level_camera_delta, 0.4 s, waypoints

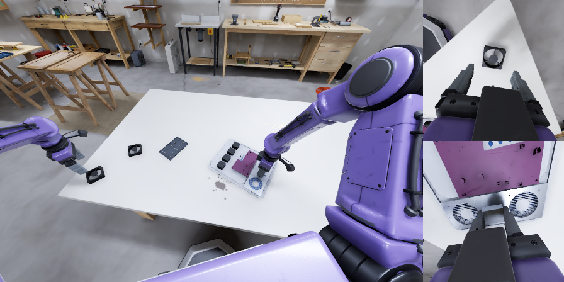R 251 621 347, 0 100 0, 56 0 83, 42. L -585 544 338, -1 100 0, -60 0 80, 85. Base. Camera 657, 0 75 66, 100 0 0

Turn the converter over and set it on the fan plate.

R501505500499500501496 B500500500
